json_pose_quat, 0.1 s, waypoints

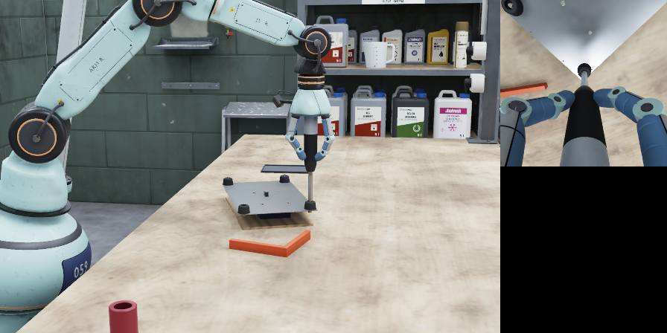R 526 182 930, -1 0 -100, 83 56 -1, 24, tips 0 -19 145, 18 10 146, -17 11 146. Base. Camera 680 -1401 1244, -18 96 -21, 98 18 -1
{"arm": {"position": [0.526, 0.182, 0.930], "rotation": [0.004, -0.468, -0.884, 0.003], "gripper": 0.024, "thumb": [0.000, -0.019, 0.145], "index": [0.018, 0.010, 0.146], "middle": [-0.017, 0.011, 0.146]}, "base": [0.000, 0.000, 0.000]}

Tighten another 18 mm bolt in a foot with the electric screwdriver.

{"arm": {"position": [0.526, 0.182, 0.928], "rotation": [0.004, -0.468, -0.884, 0.004], "gripper": 0.010, "thumb": [0.001, 0.005, 0.132], "index": [-0.020, -0.005, 0.116], "middle": [0.020, -0.008, 0.116]}}
